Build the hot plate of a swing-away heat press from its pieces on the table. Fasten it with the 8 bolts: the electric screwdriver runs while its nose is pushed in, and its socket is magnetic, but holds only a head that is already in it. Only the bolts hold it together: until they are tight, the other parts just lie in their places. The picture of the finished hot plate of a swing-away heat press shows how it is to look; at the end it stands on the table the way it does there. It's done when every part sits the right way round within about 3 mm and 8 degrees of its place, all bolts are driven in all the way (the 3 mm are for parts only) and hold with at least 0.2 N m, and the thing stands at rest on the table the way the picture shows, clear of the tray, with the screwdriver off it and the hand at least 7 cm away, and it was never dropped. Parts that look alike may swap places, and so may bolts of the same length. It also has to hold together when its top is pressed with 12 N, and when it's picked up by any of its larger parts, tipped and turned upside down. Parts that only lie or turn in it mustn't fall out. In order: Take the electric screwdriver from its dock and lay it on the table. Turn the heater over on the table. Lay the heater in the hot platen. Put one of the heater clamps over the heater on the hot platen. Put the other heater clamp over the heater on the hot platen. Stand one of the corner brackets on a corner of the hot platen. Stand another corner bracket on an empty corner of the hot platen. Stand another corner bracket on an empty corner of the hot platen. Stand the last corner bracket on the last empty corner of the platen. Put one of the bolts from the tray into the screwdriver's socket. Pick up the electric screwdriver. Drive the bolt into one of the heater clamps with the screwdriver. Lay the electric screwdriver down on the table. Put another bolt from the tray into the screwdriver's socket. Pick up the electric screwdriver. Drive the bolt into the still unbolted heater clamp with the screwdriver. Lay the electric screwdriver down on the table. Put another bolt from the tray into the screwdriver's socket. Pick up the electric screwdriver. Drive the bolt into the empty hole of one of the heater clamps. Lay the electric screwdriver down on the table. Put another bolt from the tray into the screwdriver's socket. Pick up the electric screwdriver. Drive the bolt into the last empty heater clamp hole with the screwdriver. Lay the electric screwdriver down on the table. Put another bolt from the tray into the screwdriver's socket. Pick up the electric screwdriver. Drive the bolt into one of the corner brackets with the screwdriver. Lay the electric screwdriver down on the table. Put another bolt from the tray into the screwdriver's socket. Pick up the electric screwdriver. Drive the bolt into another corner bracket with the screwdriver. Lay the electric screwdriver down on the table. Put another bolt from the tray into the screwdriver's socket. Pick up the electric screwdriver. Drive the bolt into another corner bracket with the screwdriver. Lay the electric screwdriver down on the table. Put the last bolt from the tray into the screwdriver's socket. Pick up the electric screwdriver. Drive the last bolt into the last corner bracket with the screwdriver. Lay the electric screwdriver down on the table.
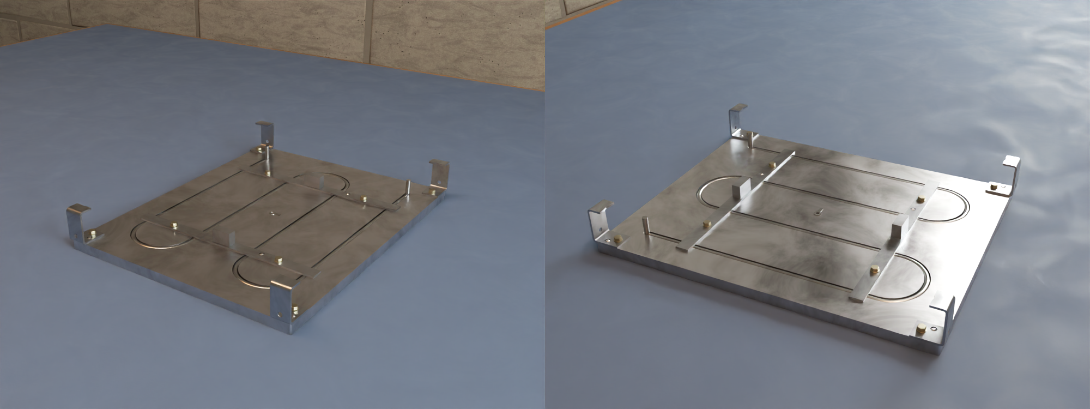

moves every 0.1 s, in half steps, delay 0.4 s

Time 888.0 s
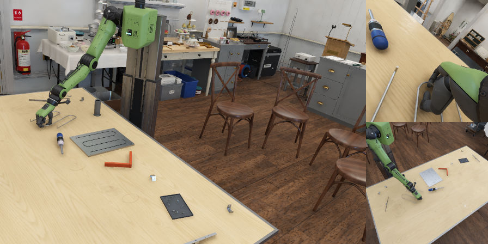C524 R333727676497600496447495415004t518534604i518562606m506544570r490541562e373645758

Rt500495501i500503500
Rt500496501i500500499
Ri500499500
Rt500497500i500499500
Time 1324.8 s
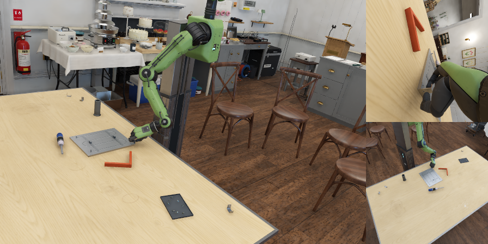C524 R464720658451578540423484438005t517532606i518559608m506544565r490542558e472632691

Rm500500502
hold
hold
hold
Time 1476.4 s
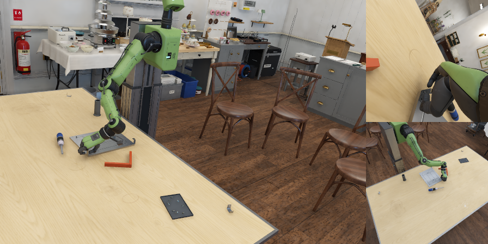C524 R411721611464589529423490437012t517528606i517566608m506544574r490540566e421654677

hold
hold
hold
hold
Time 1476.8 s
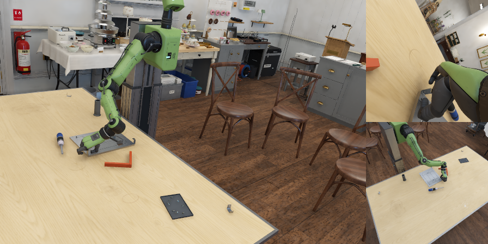C524 R411721611464589529423490437025t517520606i516574608m506544574r490540566e421654677

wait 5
R500496502
R500486502500500502500
R499476504499500506500
R496466510499500508500
R494466511498500510500
R492470511499500508500
R496480510501502506500
R497490506
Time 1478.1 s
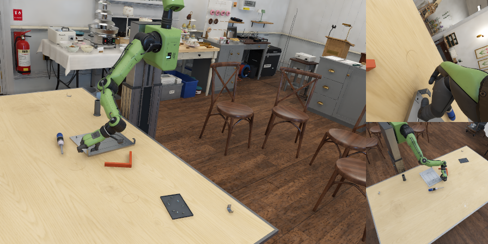C524 R411718611462588529424488437025t517520606i516574608m506544574r490540566e420654678

hold
R500500500500500500500
hold
hold
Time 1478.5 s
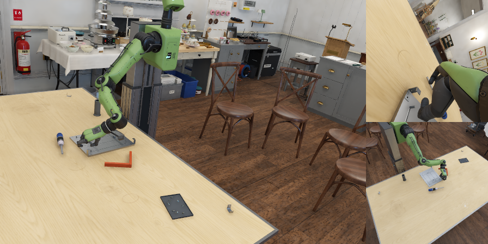C524 R409713613458586529424484437025t517520606i516574608m506544574r490540566e416652678

hold
hold
hold
R500498500
hold
hold
hold
R500500500
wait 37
R500494500
R500482500499500504500
R502474502
R502472502499500506500
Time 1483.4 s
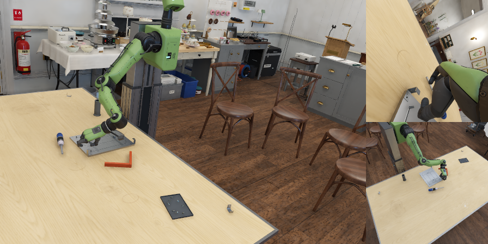C524 R409712613458586529424484437025t517520606i516574608m506544574r490540566e416652678

R502478502
R500488500
hold
hold
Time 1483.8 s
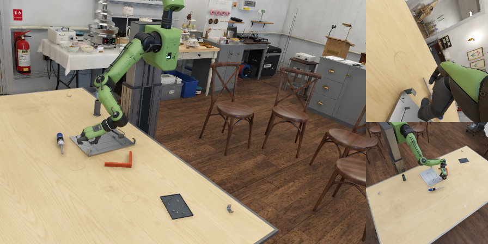C524 R409709613456585528424482437025t517520606i516574608m506544574r490540566e415651678

hold
hold
Ri500500501
Rt500504498i499497507
Rt501513492i500485515
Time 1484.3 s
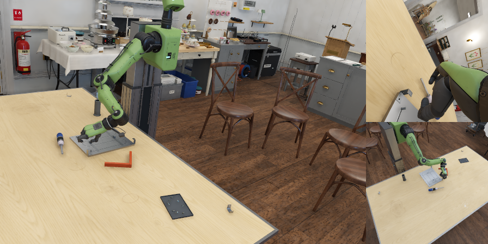C524 R409707613454584528425480437025t517520606i516574608m506544574r490540566e414650678

Rt503520482i501477515
Rt503519478i501479508
Rt502511485i501487501
Rt501505492
Rt501502496i501496499
hold
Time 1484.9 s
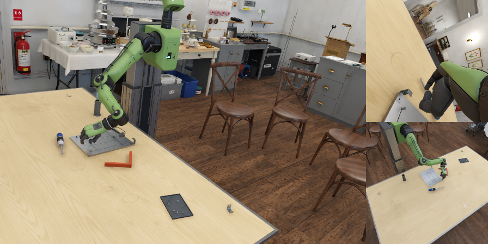C524 R409707613454584528425480437000t519536594i516559626m506544574r490540566e414650678

hold
hold
hold
hold
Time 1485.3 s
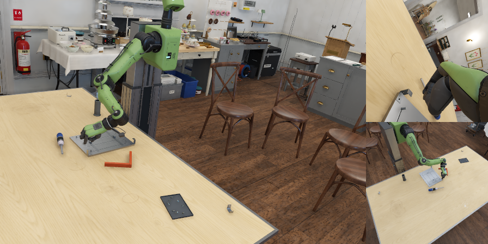C524 R409707613454584528425480437000t521544581i517549625m506544574r490540566e414650678

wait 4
R509498495500498498500
R527496486501494494500
R549492476502486488500
R573490466503478484500
R590492463501474480500
R596494462501472480500
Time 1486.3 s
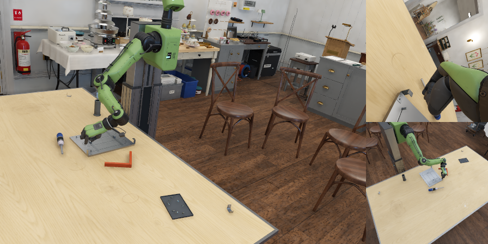C524 R410706613455585528425481436000t521544580i518548624m506544574r490540566e415650678

R596496462501470480500
R598498464501470480500
R599498466499470480500
R601496469499468482500
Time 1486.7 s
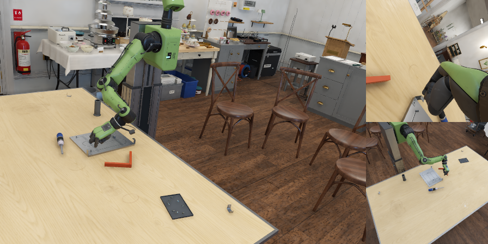C524 R426705605461589523434491425000t521544580i518548624m506544574r490540566e420652675

R602496471499468482500
R602498473499468482500
R602500475497468483500
R603500479497468483500
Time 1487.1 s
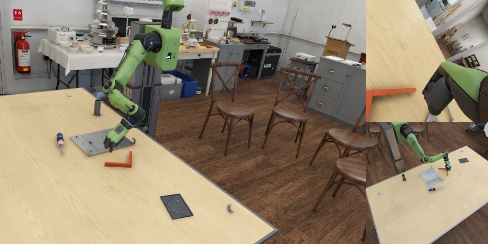C524 R446704598470594516451499413000t521544580i518548624m506544574r490540566e429655673

R603502481496468485500
R602502483494468485500
R602500483494468487500
R604500487492468486500
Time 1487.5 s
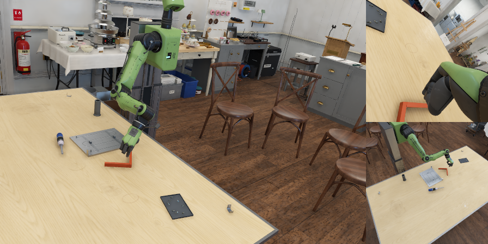C524 R467704591479597509473503404000t521544580i518548624m506544574r490540566e439658671

R603500491492470486500
R604502496492470488500
R606504498492470488500
R605506502491470490500
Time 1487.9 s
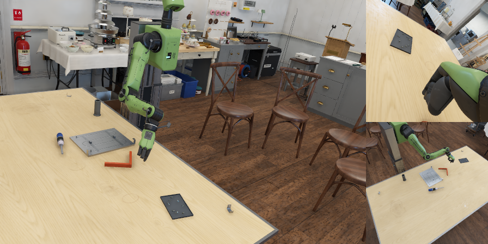C524 R488704587487599501496501400000t521544580i518548624m506544574r490540566e451660671

R605508504490470490500
R603508505489470492500
R592510510489474492500
R571510512491480494500
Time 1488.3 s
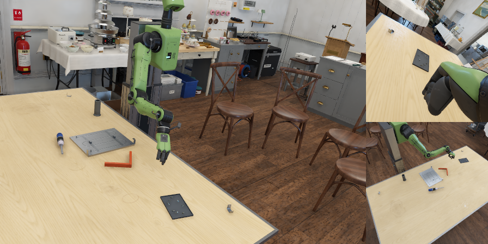C524 R510705585496600494518495402000t521544580i518548624m506544574r490540566e463661671

R545508512495488495500
R521504508498494498500
hold
hold
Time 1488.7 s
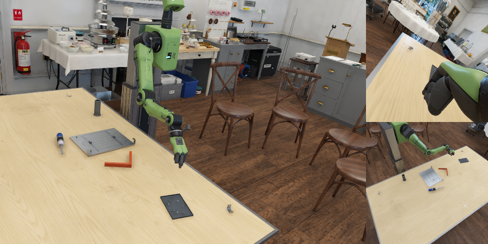C524 R530707586503599487536487408000t521544580i518548624m506544574r490540566e474660673

hold
R500500500
B502500500
B509500500
B521500500
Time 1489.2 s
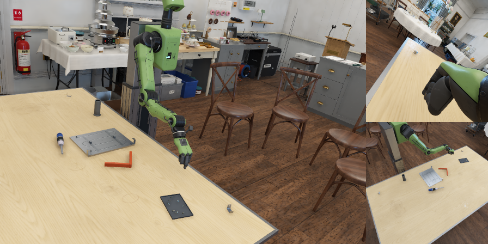C524 R534708587504599485540485410000t521544580i518548624m506544574r490540566e477660674

B534500501
R507506497 B545500502
B554500502
R504502499 B561500501
B565500500
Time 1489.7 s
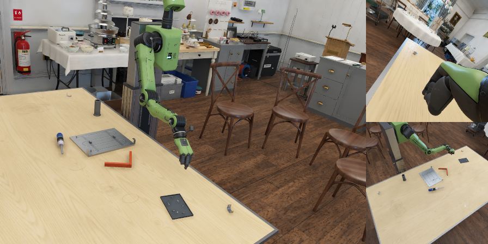C524 R535707584505599485540484410000t521544580i518548624m506544574r490540566e480660671

R498500498 B567500500
B567500500
B564500500
B558500500
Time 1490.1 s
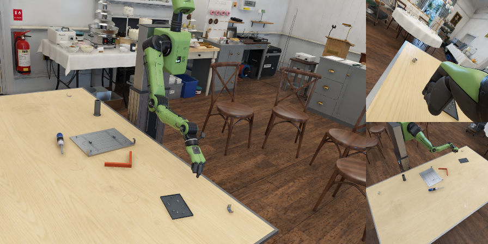C524 R551707569505599485540485410000t521544580i518548624m506544574r490540566e495660655

B549500500
B538500500
B527500500
B514500500
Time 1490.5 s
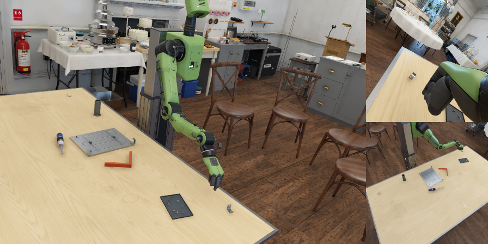C524 R570708548504599485540485409000t521544580i518548624m506544574r490540566e513660635

hold
hold
R495498503
R496500499
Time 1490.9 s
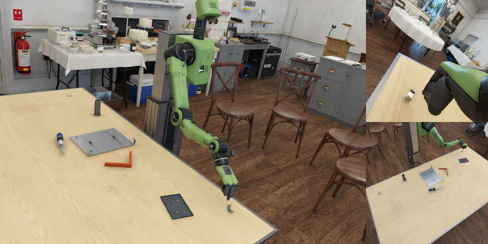C524 R582708536504599486540485409000t521544580i518548624m506544574r490540566e525660623

R498502498500500500500
hold
R502500502
hold
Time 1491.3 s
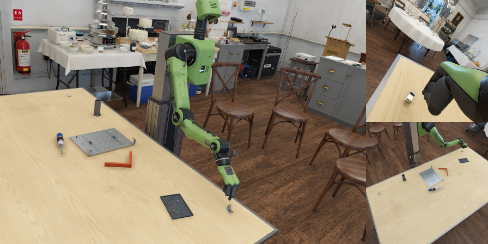C524 R582707536504599485540485410000t521544580i518548624m506544574r490540566e526660622

hold
R502500498
R500500500
hold
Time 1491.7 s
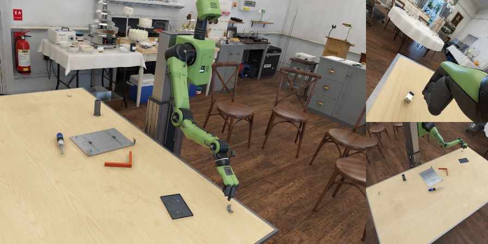C524 R581708535504599485540485409000t521544580i518548624m506544574r490540566e525660622

hold
hold
hold
hold
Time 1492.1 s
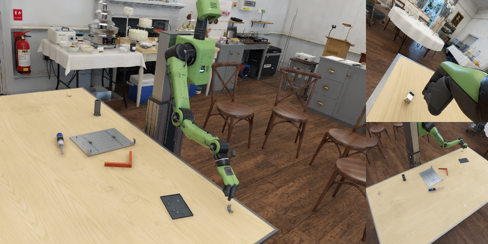C524 R582708535504599485540485409000t521544580i518548624m506544574r490540566e526660622

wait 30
R505506507
R508512514502498500500
R515518521504498499500
R519520521502498498500
R515522517500496498500
R507520509500498498500
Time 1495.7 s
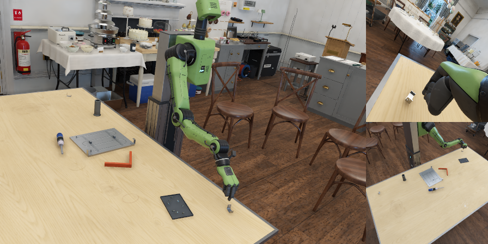C524 R582708536505599486540485410000t521544580i518548624m506544574r490540566e525661623

R504518503
R502514500
hold
R500502500
